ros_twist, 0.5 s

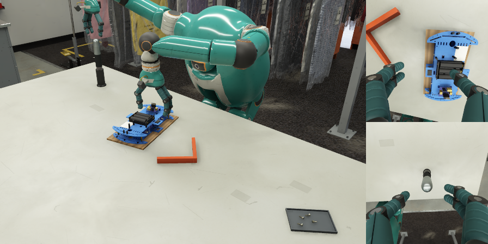R 394 -455 271, 0 0 -100, 0 -100 0, 70, tips 0 -44 146, 12 42 147, -12 43 147. L 562 121 122, 0 0 -100, 28 -96 0, 92, tips 0 55 145, 12 -54 147, -12 -54 147. Base. Camera 1278 932 651, -64 -60 -48, -68 73 0

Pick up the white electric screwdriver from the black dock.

right_twist: {linear: {x: 0.000, y: 0.005, z: -0.132}, angular: {x: 0.00, y: 0.00, z: 0.00}}
right_gripper: {position: 0.070}
right_thumb: {thumb_x: 0.000, thumb_y: 0.000, thumb_z: 0.000}
right_index: {index_x: 0.000, index_y: 0.000, index_z: 0.000}
right_middle: {middle_x: 0.000, middle_y: 0.000, middle_z: 0.000}
left_twist: {linear: {x: 0.000, y: 0.000, z: 0.000}, angular: {x: 0.00, y: 0.00, z: 0.00}}
left_gripper: {position: 0.092}
left_thumb: {thumb_x: 0.000, thumb_y: 0.000, thumb_z: 0.000}
left_index: {index_x: 0.000, index_y: 0.000, index_z: 0.000}
left_middle: {middle_x: 0.000, middle_y: 0.000, middle_z: 0.000}
cmd_vel: {linear: {x: 0.000, y: 0.000}, angular: {z: 0.000}}
